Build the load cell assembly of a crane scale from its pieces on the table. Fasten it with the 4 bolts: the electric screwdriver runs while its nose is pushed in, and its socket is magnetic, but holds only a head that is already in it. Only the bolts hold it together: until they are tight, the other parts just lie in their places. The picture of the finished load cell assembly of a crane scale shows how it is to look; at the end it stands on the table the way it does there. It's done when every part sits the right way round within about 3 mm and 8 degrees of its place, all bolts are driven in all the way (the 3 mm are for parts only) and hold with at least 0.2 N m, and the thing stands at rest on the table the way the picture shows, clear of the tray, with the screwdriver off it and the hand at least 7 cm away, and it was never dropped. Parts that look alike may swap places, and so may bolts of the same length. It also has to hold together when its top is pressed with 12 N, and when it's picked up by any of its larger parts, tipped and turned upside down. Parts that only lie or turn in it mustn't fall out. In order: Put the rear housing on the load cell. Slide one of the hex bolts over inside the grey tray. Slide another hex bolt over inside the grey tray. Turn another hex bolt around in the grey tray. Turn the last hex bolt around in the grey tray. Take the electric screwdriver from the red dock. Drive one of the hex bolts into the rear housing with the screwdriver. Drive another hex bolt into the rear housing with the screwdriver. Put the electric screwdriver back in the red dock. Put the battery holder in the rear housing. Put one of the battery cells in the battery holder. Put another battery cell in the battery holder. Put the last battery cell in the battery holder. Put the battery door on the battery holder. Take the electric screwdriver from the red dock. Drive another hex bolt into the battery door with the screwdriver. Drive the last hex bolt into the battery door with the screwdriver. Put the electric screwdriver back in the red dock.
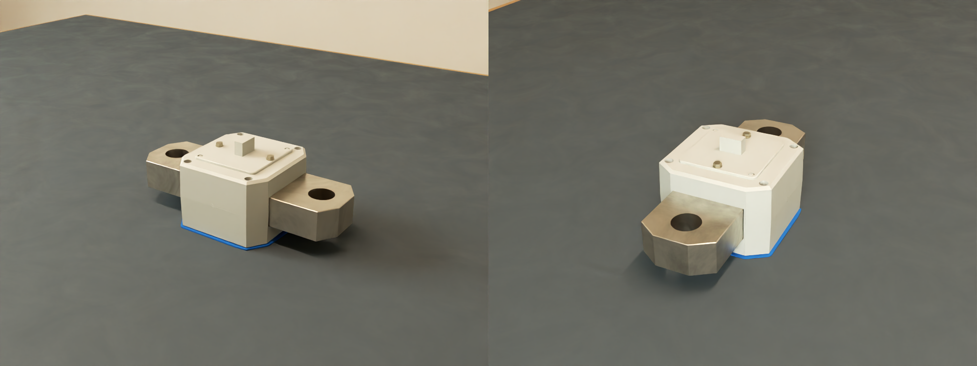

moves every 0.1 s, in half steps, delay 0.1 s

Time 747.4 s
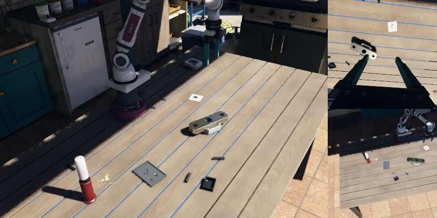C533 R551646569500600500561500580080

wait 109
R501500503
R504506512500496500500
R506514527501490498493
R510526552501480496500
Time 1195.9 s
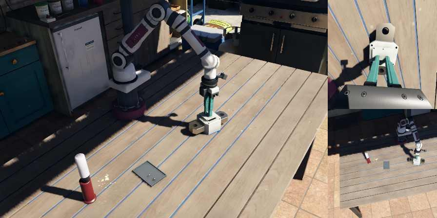C533 R544695533500600500550500413017

R505504497
R503506499
hold
hold
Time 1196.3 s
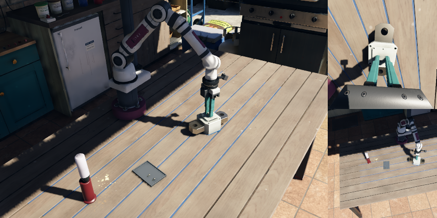C533 R545696533500600500550500413017

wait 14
R500502500
R497502501
R497502501
R500502500
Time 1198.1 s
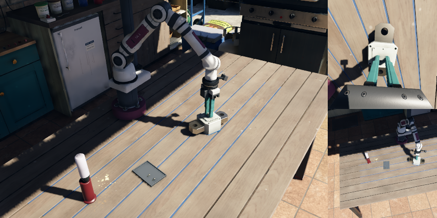C533 R545696533500600500550500413017

R502504501
hold
R500502500
R500504500
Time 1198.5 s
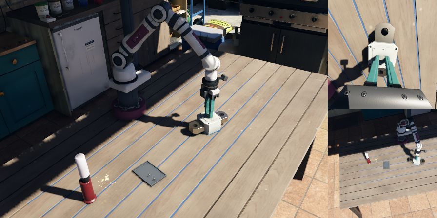C533 R545697533499600500550500413017

hold
hold
R501504498
hold
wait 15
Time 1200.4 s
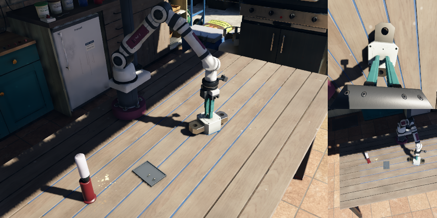C533 R545697533499600500550501413017

hold
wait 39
R503500499498500499514
R503500499498500499511
hold
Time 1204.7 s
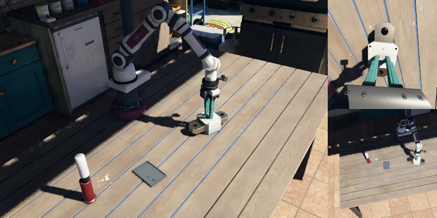C533 R545697533500600500550500413031

hold
hold
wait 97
R500496500
R501482498
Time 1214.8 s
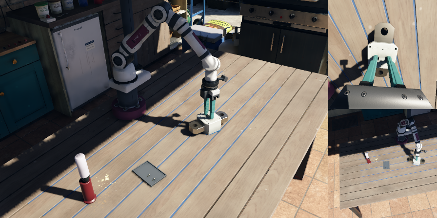C533 R545697533500600499550500413028

R493468489
R470464471499502502500
R446466455499504504507
R434472444498506506500
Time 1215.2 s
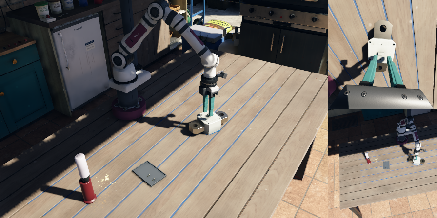C533 R541690528499600499549500413028

R428478438498506506511
R423480434498506506500
R421480434497506508504
R423480432497506508500
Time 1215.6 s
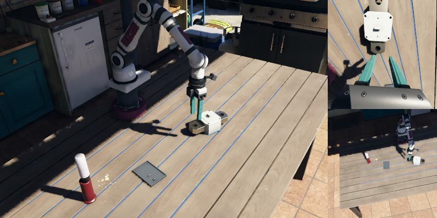C533 R525685515496600499545500411043

R425480433496506507504
R422480436496506507500
R422482436497506508504
R423482434498506506500
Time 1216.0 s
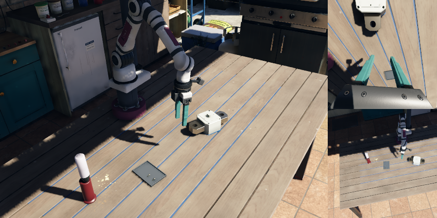C533 R508681501493600497541501409051

R425482433496504505504
R425482435496506507500
R425480433497506508507
R425478433497506508500
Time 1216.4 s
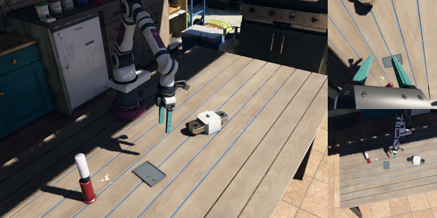C533 R492677487490599497537501407062

R425478435496506507500
R424478437496506507500
R424478437497506508500
R425480433497504508500
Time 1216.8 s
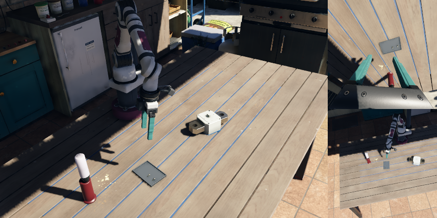C533 R476672473486599496533501405062

R428480432496504505500
R426480431496506505500
R424480431497506508500
R421480432497506508500
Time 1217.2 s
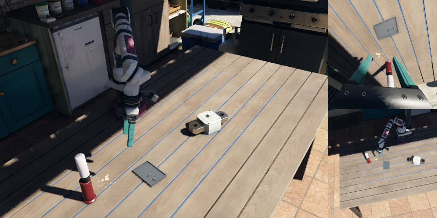C533 R460667458482598496529501404062

R420482436496506505500
R423480434496506505500
R428480436496504507500
R440486446496504505500
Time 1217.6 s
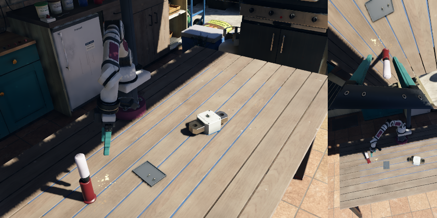C533 R443663444479598496524501403062

R454490460496504505500
R469494473
R482498484
hold
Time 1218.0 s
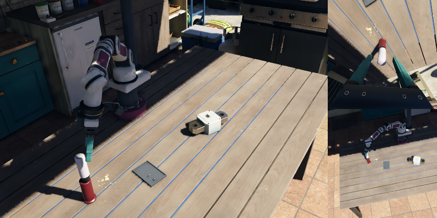C533 R434661437477597495522500402062

hold
R501500498
hold
hold
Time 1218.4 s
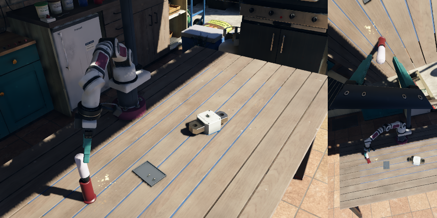C533 R434661436476597494522500403062

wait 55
R497504501500500500496
R495512503501500498500
R491524503499500496490
R486542504499500496500
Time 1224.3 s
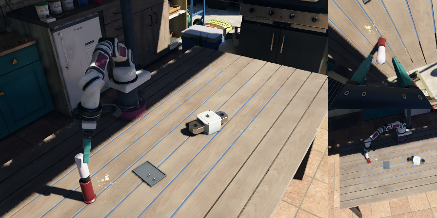C533 R433663437477597495522500403053

R485554501501500498492
R486562498501500498500
R487564496
R487560496
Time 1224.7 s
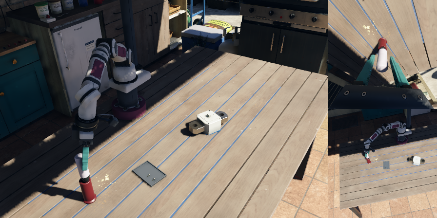C533 R430675437479598495522500402044

R489550496
R493534496
R497520497
R498508499
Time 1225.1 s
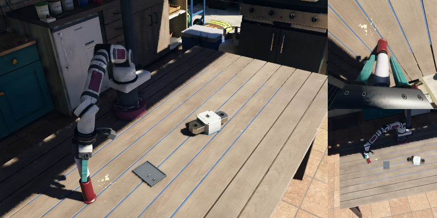C533 R428685436479598495522500403044

hold
hold
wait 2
R500500500500500500460
R500500500500500500460
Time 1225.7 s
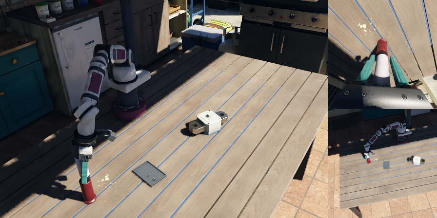C533 R428685436479598495522499403044

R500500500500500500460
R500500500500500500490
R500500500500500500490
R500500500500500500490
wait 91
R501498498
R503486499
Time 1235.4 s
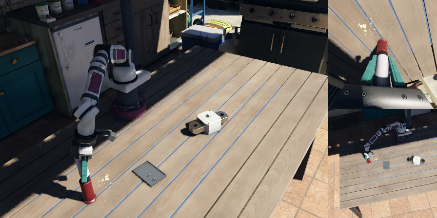C533 R428685436479598495522500403033

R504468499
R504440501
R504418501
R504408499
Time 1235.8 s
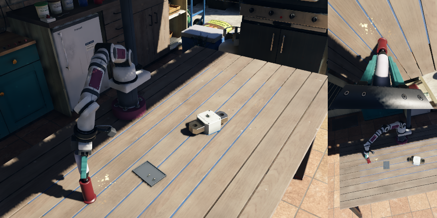C533 R428676436478597495522500403033

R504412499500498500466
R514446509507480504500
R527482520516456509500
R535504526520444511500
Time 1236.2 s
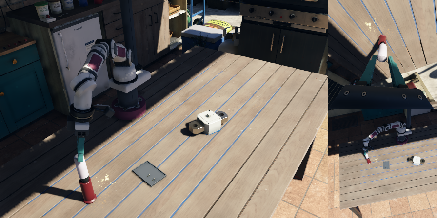C533 R431661437477597496533503406020

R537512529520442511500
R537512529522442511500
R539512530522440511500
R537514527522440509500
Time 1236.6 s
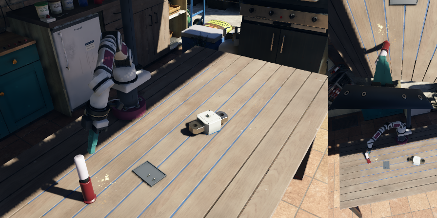C533 R439664443470595498569521431000

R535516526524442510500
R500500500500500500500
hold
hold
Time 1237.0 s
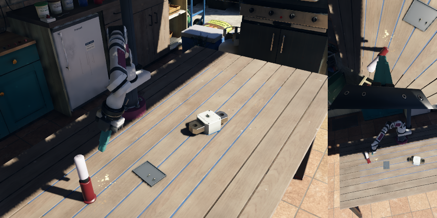C533 R442665445467594498580527446000

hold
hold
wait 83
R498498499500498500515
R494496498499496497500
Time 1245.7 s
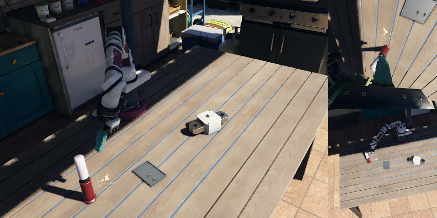C533 R442665445467594498579527445000

R491492497496490494540
R483488494492484491540
R479488493491478489540
R475490494489474488533
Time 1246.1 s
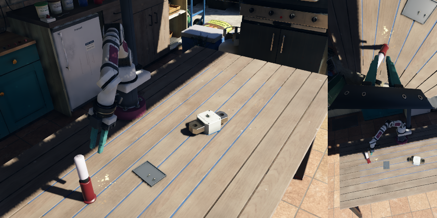C533 R439663444472596492585520452036

R474494496489474488500
R474498496490474486500
R475502494490474486500
R477506494490476486500
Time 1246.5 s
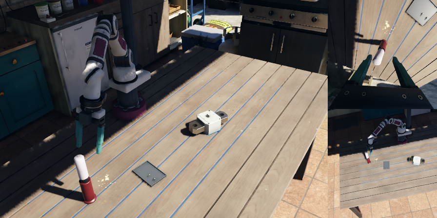C533 R433662443485597480595508469062

R478508497489478488500
R482508498492482491500
R487508500494486494500
R492504499496492494500
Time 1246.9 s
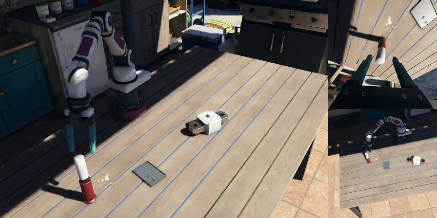C533 R429664442497596472599499484062

R494502498499496497500
hold
hold
hold
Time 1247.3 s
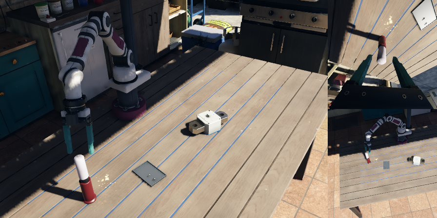C533 R428664442499596471599497487062

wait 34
R500502500500500500496
R499510496
R498522493500500500491
R497536489
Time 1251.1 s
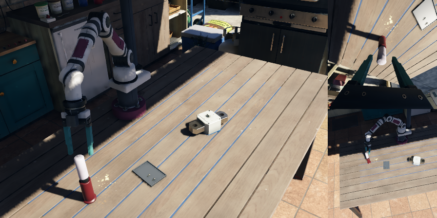C533 R428667441499596471599497487053

R496548486500498500491
R497556482
R498558480
R499556478
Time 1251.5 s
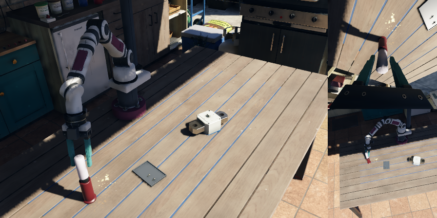C533 R427678438500596471599497488044

R498550480
R498536487
R501520492
R501508496
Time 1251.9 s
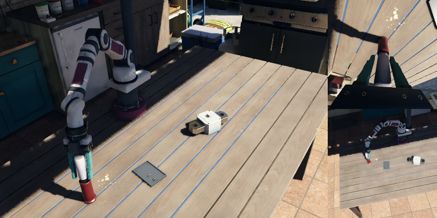C533 R427687435500596471599497488044

hold
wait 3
R500500500500500500460
R500500500500500500460
R500500500500500500460
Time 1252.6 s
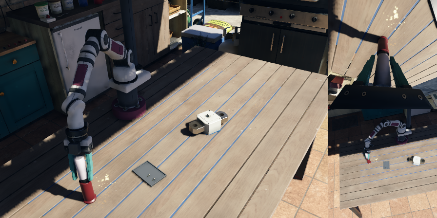C533 R427687434499596471599497488044

hold
R498500499500500500467
hold
hold
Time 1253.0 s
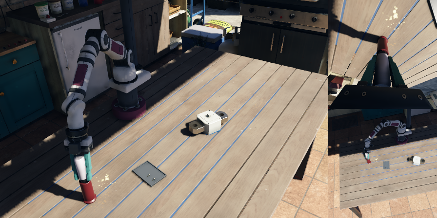C533 R428687434500596471599496488033

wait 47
R496490499
R496476501500500500500
R496454499
R498436499
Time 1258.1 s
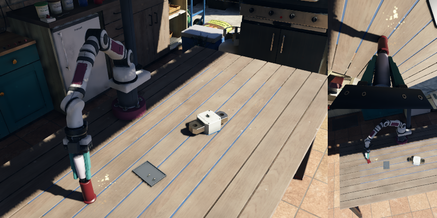C533 R427684435500596471599496488033

R498426499
R498426499
R499430502
R499436504
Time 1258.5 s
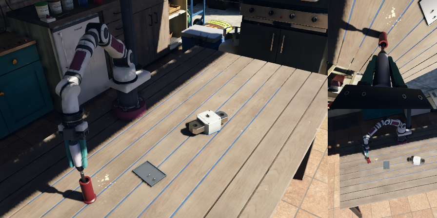C533 R427668434500596471599496488033

R508450507501494503500
R523466514503486509500
R544490527504474518500
R561510539506462527500
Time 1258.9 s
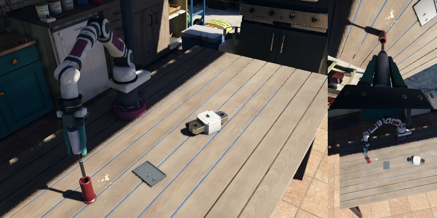C533 R430659437497596472600502495033

R571524547508454532500
R573530547510450535500
R572532543508450532500
R572530543508450532500
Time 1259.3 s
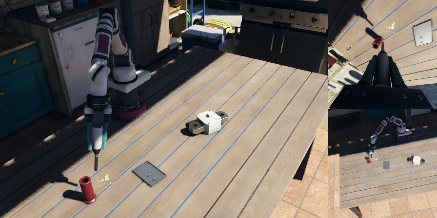C533 R445665447482595473592526530032

R572532543510452533500
R574534543510452535500
R574532543508450532500
R575532546508450532500
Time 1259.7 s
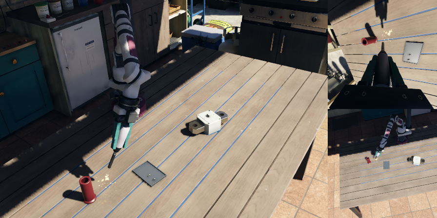C533 R461672456469590469565544562032

R575536546508452532500
R574540543508452532500
R574542543510452533500
R574542543508452534500
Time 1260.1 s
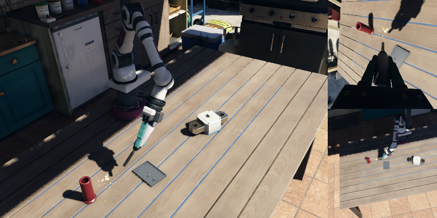C533 R478680466459582460525552582032

R575540540508452532500
R573542539509452530500
R563538533508458528500
R552532528507466523500
